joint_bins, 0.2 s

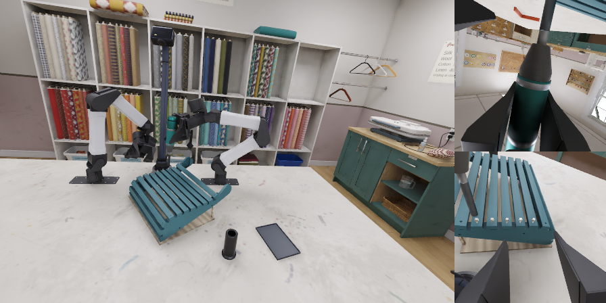R joints 127 6 129 83 149 -71, 87 -61 144, 88 26 -41, 42 -82 38, 62. L joints 104 -50 137 22 139 18, 118 46 241, 58 -79 -22, 80 60 -5, 37. Camera 990 135 556, -91 18 -37, 15 98 11

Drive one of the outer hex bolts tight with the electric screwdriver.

128 128 128 128 128 128 210 128 128 128 128 129 128 93
